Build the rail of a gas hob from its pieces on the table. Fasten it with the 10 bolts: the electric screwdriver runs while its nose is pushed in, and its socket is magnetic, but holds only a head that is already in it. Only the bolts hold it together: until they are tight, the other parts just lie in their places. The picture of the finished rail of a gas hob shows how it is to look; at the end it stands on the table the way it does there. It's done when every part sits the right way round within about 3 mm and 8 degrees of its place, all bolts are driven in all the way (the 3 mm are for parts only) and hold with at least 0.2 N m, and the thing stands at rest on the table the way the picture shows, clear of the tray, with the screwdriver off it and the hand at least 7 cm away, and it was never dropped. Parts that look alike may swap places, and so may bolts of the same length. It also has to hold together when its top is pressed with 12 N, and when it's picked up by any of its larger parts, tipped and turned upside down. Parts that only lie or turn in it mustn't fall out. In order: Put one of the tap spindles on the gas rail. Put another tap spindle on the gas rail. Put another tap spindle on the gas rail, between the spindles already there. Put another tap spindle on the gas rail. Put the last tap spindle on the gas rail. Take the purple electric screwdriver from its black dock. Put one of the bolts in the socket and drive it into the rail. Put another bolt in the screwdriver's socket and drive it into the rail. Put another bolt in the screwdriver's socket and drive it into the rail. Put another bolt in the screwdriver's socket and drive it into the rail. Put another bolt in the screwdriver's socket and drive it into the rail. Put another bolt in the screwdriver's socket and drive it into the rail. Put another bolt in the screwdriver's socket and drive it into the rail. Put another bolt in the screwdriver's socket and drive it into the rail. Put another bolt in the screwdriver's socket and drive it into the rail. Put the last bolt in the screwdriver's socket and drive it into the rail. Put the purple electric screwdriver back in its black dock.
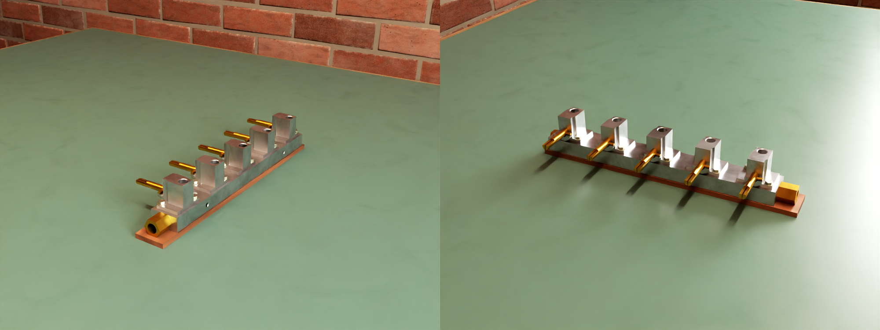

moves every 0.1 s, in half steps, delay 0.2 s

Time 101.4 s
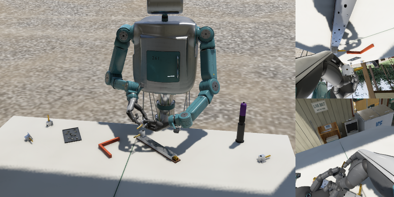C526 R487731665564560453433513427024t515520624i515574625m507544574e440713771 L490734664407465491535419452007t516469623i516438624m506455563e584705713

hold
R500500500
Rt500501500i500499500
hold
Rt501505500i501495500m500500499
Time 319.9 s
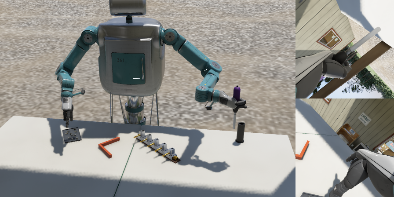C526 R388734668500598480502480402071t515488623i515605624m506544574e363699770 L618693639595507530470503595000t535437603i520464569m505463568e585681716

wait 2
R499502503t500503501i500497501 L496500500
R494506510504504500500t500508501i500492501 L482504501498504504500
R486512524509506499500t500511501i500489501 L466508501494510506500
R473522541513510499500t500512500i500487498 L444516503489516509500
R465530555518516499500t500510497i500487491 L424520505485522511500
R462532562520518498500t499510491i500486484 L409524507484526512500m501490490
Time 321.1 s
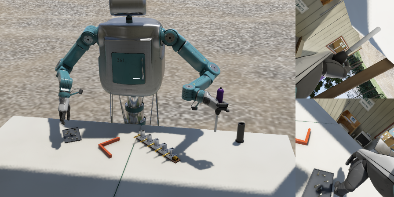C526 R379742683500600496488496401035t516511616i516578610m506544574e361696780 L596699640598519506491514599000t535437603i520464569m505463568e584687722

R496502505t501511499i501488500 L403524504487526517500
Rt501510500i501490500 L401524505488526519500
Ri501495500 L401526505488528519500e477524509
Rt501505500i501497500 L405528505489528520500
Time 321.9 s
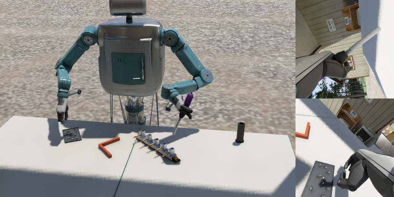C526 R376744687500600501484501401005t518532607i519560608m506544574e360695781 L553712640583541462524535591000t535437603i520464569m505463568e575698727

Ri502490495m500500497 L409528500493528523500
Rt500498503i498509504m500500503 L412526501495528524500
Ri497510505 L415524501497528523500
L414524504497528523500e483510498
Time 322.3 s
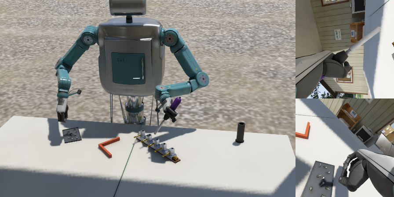C526 R376744687500600501484501401000t518538602i522549603m506544571e360694781 L533718640566550445535545582000t535437603i520464569m505463568e570702729

L411526506496528525500
Ri499501500 L408530505499528526500m502491489
L409532503501528525500
L414530500502526522500
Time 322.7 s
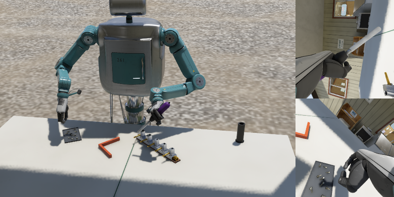C526 R376744687501600501484501401001t518535606i519559608m506544574e360695781 L513724640544558432542554573000t535437603i520464569m505463568e565705729

L424526501502524520500i502492488e477508488
L443518501502518515500m501490490
L464510502502512511500
L484504500501506506500m500490490
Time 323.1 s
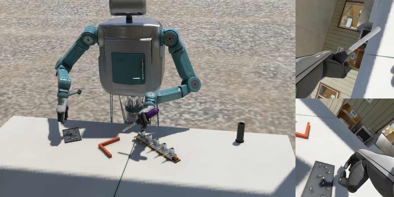C526 R376744687500600501484501401002t518534606i519559608m506544574e360695781 L493731640521563426546561565000t535437603i520464569m506464568e558708728

R500500500 L496500500
hold
hold
hold
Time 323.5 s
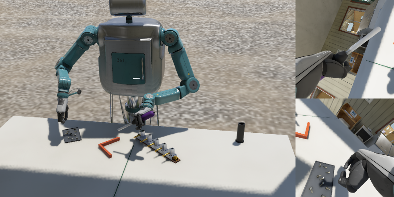C526 R376744687500600501484501401002t518534606i519559608m506544574e360695781 L488733640514565425546563563000t535437603i520464569m506463568e557709728

hold
L501500502502500499500
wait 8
Li501492488
hold
hold
hold
hold
hold
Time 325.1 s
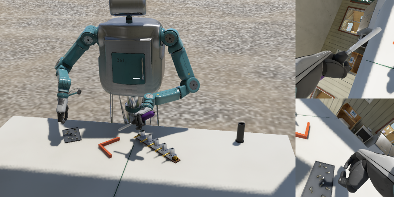C526 R376744687501600501484501401002t518534606i519559608m506544574e360695781 L488733640514565425547562563000t535437603i520464569m505463568e557708728

hold
hold
hold
hold
hold
Li502492488
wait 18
Li503492488
hold
hold
hold
hold
Li502492488
hold
hold
hold
Li501492488
hold
hold
hold
hold
hold
hold
hold
hold
hold
hold
hold
hold
hold
hold
hold
hold
hold
Li502492488
hold
hold
hold
hold
hold
hold
R501500502
R502506511500504500500
R507516524500510500500
R512530544501518502500
R516540558501524502500
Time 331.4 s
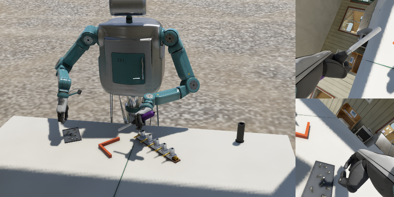C526 R376745687501600501483501401002t518534606i518559608m506544574e361695782 L488733640514565425547562563000t535437603i520464569m505463568e557708728

R517548564498526501500
R517550564498524501500
R513540553501518502500
R510526536501512502500
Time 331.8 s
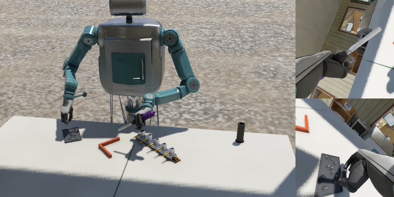C526 R379753699500600501468501405002t518534606i518559608m506544574e371698793 L488733640514565425547562563000t535437603i520464569m505463568e557708728

R506512518
R503504505500502500500
R500500500
hold
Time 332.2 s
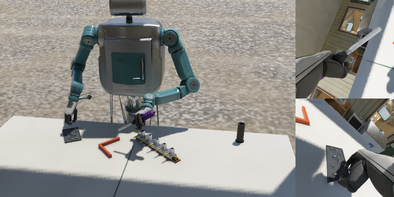C526 R381759707500600501459501409002t518534606i518559608m506544574e379699801 L488733640514565425547562563000t535437603i520464569m505463568e557708728

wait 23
R500502500t500499500i500501500
R500512500500498500500
R501524502500496500500i500502500
R501536502500494500500t500499500
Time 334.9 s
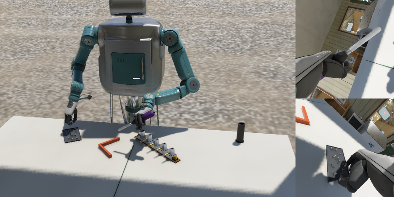C526 R381759707500600501458501409002t518534606i518560608m506544574e379700801 L488733640514565425547562563000t535437603i520464569m505463568e557708728

R501542502
R500532500500498500500
R500518500
R501510502
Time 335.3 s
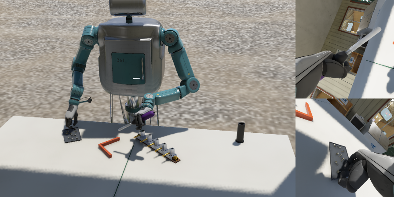C526 R382766707500600501461501408004t518533606i519561608m506544574e380700800 L488733640514565425547562563000t535437603i520464569m505463568e557708728

R501506502
R502502499500498500500
R503500494
R506500490
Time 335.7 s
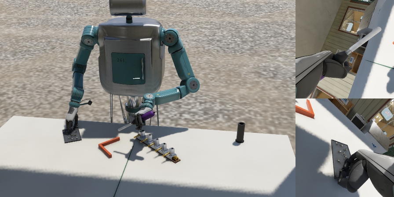C526 R382769707500600501461501408004t518533606i519561608m506544574e381701800 L488733640514565425547562563000t535437603i520464569m505463568e557708728

R507498489 Li503492488
R506500490
R504500491
R500500493
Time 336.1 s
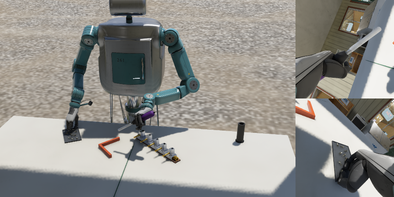C526 R383769705500600501462501407004t518533606i519561608m506544574e381702798 L488733640514565425547562563000t535437603i520464569m505463568e557708728

R497500495 Li502492488
R495500499
R492500502
hold
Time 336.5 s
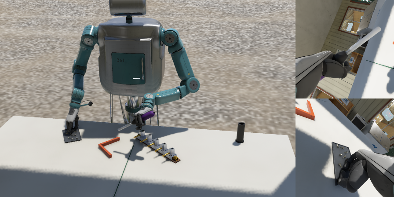C526 R383769704500600501462501407004t518533606i519561608m506544574e382703797 L488733640514565425547562563000t536437603i520464569m505463568e557708728

hold
Li501492488
hold
hold
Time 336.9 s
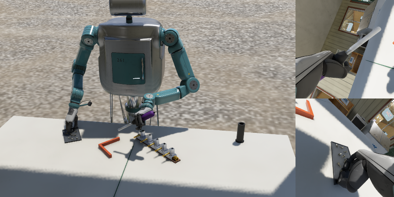C526 R382769704500600501462501407004t518533606i519561608m506544574e381703797 L488733640514565425547562563000t536437603i520464569m505463568e557708728

hold
R500504500
R500512500t500502499i500498499m500500499
R500514500t500505498i500496498m500500497
R500510500t500506498i500495498
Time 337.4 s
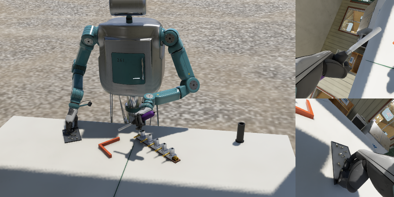C526 R382770704500600501462501407004t518533606i519561608m506544574e381703797 L488733640514565425547562563000t535437603i520464569m505463568e557708728

Rm500500497
R499504503t501503499m500500497
Ri500498500m500500497
Rt500502500m500500497
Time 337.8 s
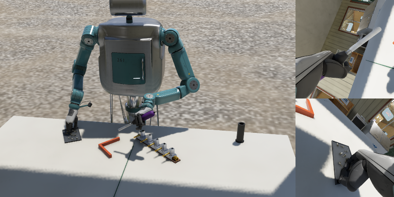C526 R382771704500600501462501407000t518538604i519557605m506544570e381703796 L489733640514565425547562563000t535437603i520464569m505463568e557708728

R501502502t500502500i500498500m500500497
Rt500502500i500498500m500500497
R501504502t500503499i500497500m500500497 Li502492488
Rm500500497
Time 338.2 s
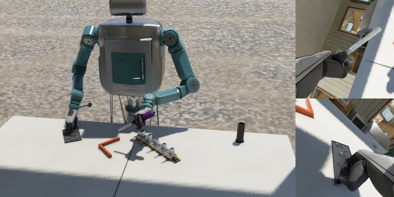C526 R382771704500600501462501407000t518540604i519555605m506544567e381703797 L488733640514565425547562563000t535437603i520464569m505463568e557709728

Rm500501498
Rt500504499
Rm500501499
hold
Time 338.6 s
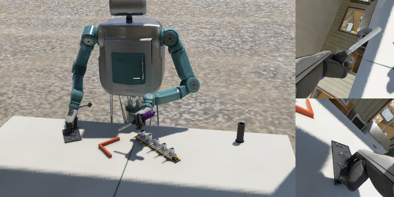C526 R382771704500600501462500407000t518540605i519555606m506544563e381703797 L488733640514565425547562563000t535437603i520464569m505463568e557708728

Ri500497499
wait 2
Re539514507
hold
L500498500
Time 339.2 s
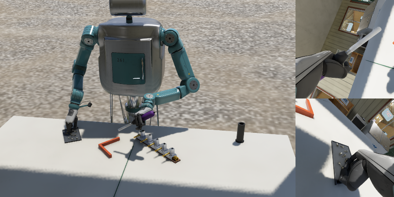C526 R382771704500600500462500407000t518540605i519555606m506545563e381703797 L488733640514565425547562563000t535437603i520464569m505463568e557708728

hold
hold
hold
R501504502 L496500500503500501500
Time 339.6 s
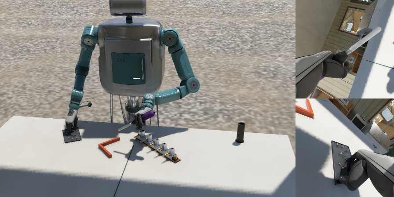C526 R382771704500600500462500407000t518540605i519555606m506545563e386705797 L488733640514565425547562563000t535437603i520464569m505463568e557709728

R499500503 L485504502
R499494503 L470508504504502502500
R500484500 L454516508505502504500
R502474496499500498500i501496499 L449522512505502504500
